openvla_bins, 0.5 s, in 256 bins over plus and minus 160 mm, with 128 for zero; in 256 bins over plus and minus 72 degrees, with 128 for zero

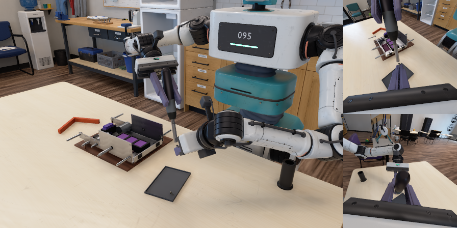R 1 -40 816, 35 78 -51, -92 18 -35, 30. L 25 110 837, -39 31 87, 87 -18 46, 2. Base. Camera 577, -1 -91 -42

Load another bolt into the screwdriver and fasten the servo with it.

129 128 127 128 128 128 0 128 125 127 128 128 128 0 128 128 128
